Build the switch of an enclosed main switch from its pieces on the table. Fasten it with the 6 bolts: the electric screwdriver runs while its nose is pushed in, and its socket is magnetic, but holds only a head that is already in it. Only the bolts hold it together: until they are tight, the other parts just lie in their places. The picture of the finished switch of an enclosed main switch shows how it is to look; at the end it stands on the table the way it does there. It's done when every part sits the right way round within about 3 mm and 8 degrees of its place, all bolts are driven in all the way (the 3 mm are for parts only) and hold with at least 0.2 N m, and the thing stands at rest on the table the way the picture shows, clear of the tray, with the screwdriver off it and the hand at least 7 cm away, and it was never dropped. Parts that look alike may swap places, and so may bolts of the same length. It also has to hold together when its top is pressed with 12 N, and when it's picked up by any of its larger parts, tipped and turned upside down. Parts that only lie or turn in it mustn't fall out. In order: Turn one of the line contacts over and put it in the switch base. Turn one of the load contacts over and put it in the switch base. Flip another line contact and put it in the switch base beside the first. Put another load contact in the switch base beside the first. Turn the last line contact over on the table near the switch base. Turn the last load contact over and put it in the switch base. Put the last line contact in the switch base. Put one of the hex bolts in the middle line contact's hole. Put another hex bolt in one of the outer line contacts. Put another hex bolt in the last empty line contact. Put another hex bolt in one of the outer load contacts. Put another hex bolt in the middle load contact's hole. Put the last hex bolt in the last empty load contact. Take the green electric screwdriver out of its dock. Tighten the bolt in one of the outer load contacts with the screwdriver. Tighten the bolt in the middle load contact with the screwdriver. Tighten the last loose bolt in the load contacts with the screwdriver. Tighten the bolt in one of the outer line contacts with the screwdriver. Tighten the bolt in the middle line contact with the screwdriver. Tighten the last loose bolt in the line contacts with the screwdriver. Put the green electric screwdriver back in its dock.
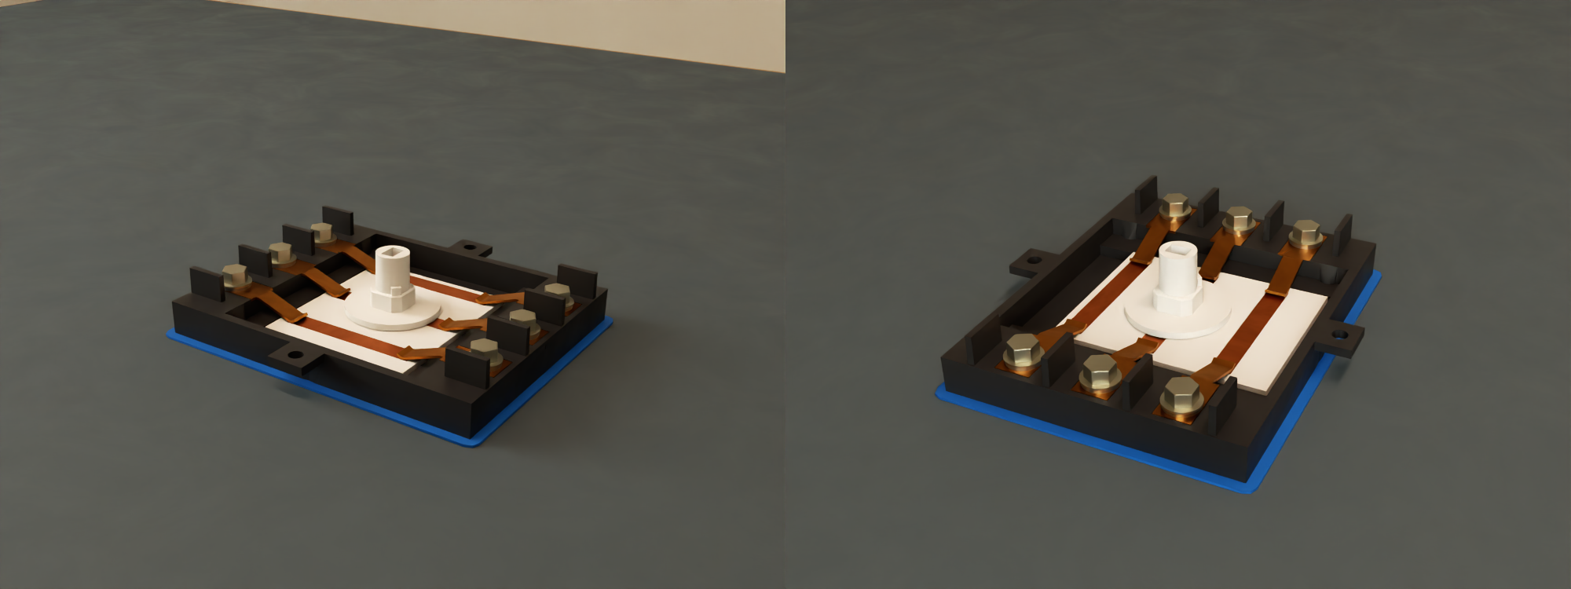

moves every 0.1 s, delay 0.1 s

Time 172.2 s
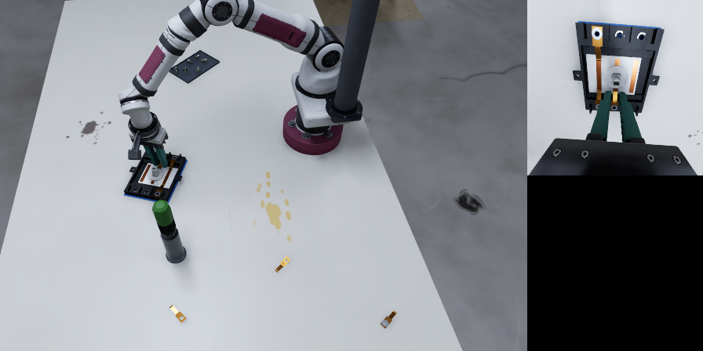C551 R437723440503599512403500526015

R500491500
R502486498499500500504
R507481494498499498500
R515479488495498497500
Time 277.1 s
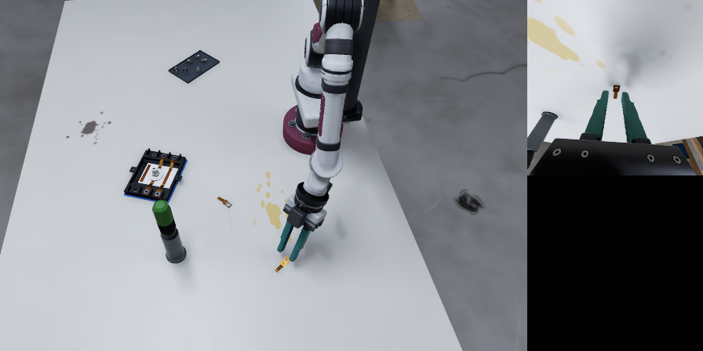C551 R519720368473591469575500434024

R500509497500499500497
R499510497
R499509498
R500507500
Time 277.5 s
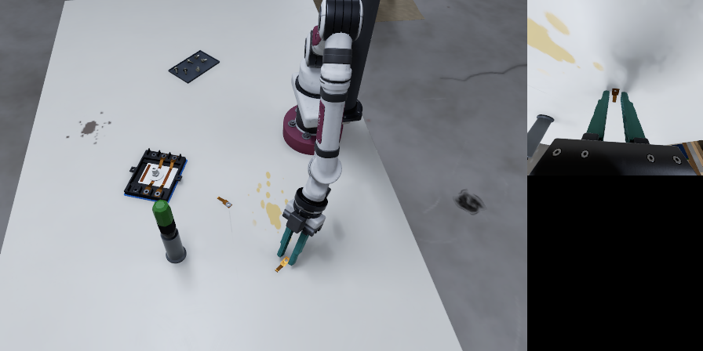C551 R518724367473591469575500434021

hold
R500501500
hold
hold
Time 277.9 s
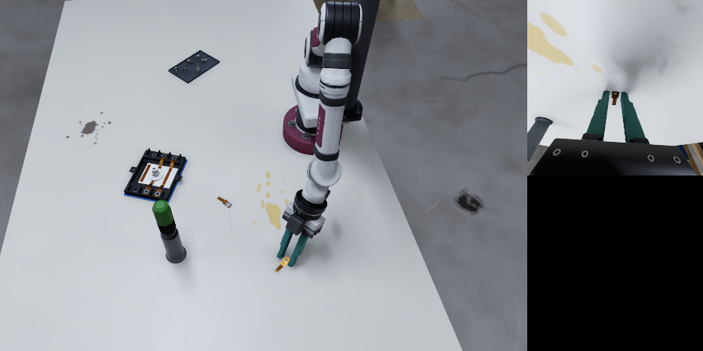C551 R518725367473591469575500434021

R500500500500500500479
hold
hold
hold
hold
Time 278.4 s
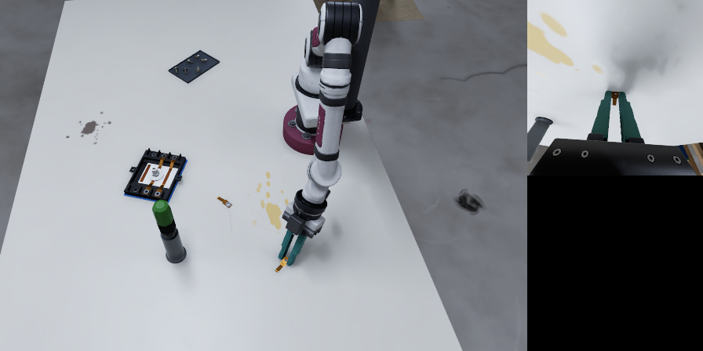C551 R518725367473591469575500434013

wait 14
R500498500
R500495500
R498490499500499502500
R494485498501496505500
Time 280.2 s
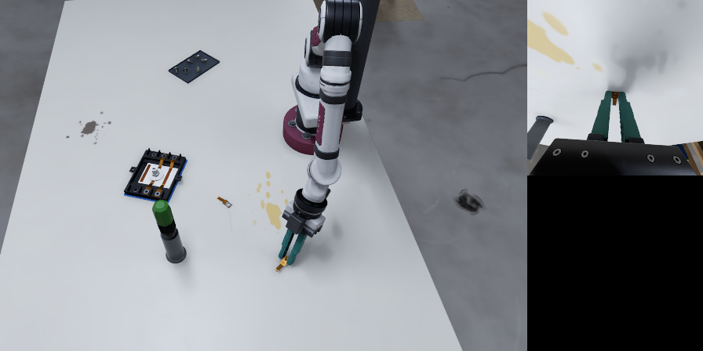C551 R518722367473591469576500435013

R486484499505491511500
R477485499508487518500
R472488503512484522500
R469490507516483524500
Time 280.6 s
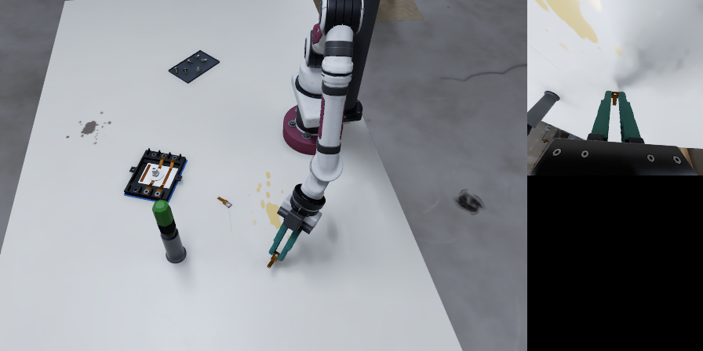C551 R510716367459587472584524451013

R469492511520484524500
R469493514522485523500
R469493517524487522500
R470494520526489520500
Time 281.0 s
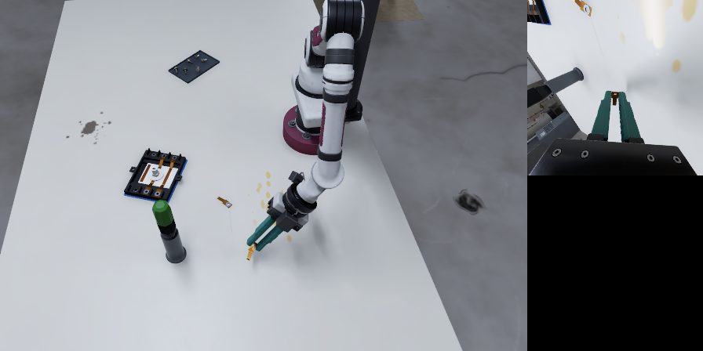C551 R496713373437577486578561484013

R471496523528491518500
R471497525531493516500
R472497526532495513500
R474497529533497511500
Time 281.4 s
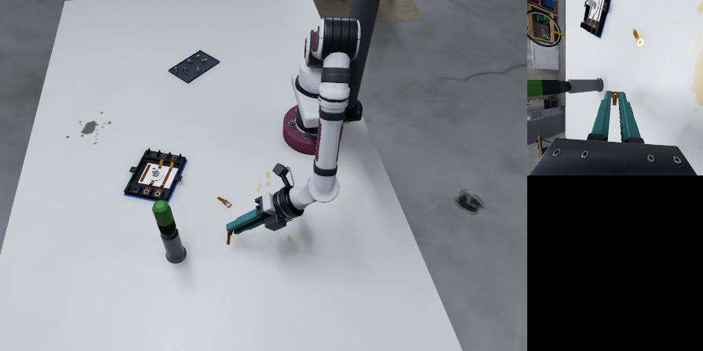C551 R484712383423563509563574524013

R476498531533499508500
R477500533534501506500
R479501535534503503500
R482501536534506500500
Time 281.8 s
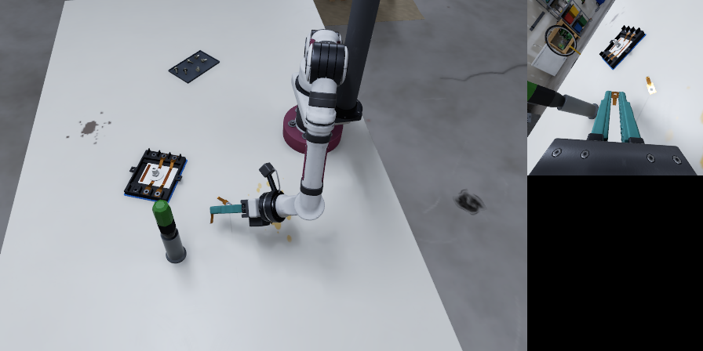C551 R475712398419546536558558557013

R484501536533508497500
R487502537532510495500
R492504538530512492500
R496507536527512490500
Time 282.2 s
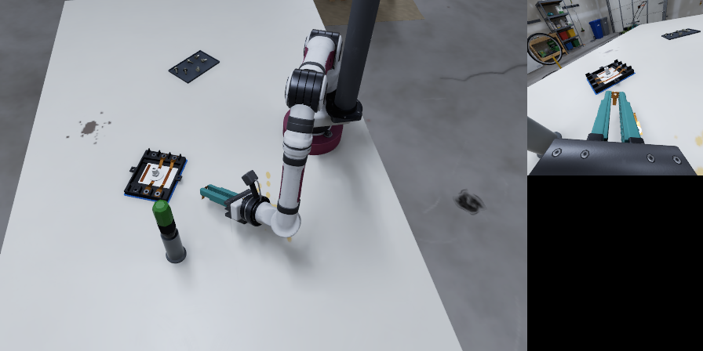C551 R469713414429529565571522567013

R499510528521510491500
R501511519514507494500
R502508510506503497500
R501505504
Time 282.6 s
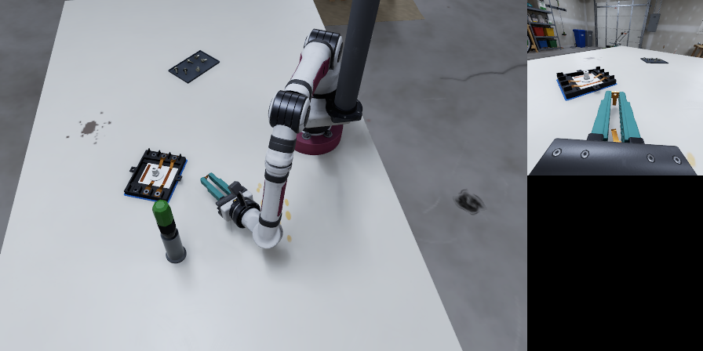C551 R470717423439519577579501562013

R500502500500500499500
hold
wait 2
R500500500500500500507
hold
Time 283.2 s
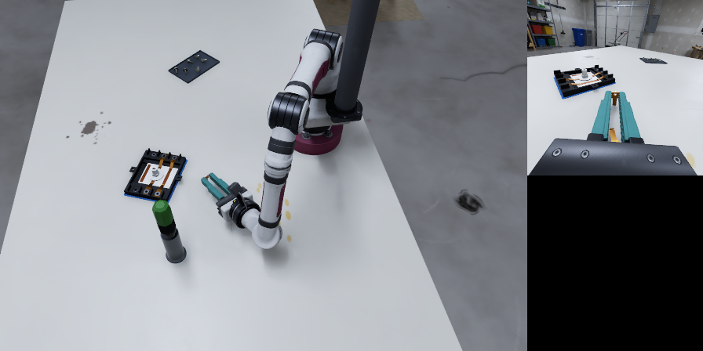C551 R470717423440520577579500562013

R500501500
R500502500
R500502499
R501503498
R502504497
